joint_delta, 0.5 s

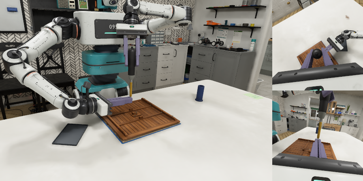R joints 57 49 -90 83 -8 57 -119, 430 -54 121, -7 99 -9, 100 7 0, 2. L joints 105 15 -84 111 -101 85 -108, 440 -49 291, 44 -21 -87, -42 -91 0, 34. Torso joints 346. Base. Camera 1107 -431 457, -80 49 -35, 51 86 3

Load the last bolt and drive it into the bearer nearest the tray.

R499502501504500499500499 L501500501500501501500466
